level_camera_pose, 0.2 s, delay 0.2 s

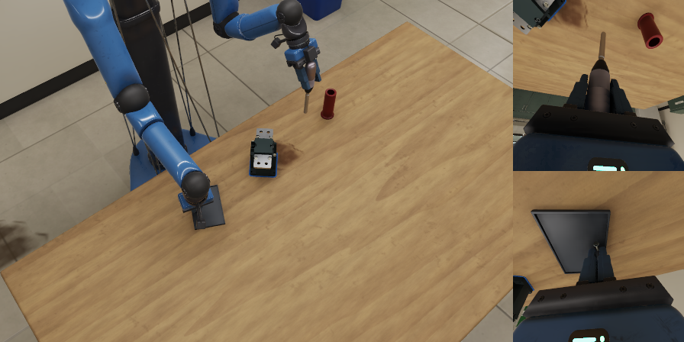R -198 1333 820, -12 95 28, -92 0 -40, 7. L 161 1094 1122, 33 89 -33, 72 -1 69, 39. Base. Camera 1359, -1 81 58, 100 1 0
R451833455488595528408500460007 L540773531533589467572499569039 B500500500

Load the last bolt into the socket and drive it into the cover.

R451835454492598520408500460009 L540773531533589467572499569001
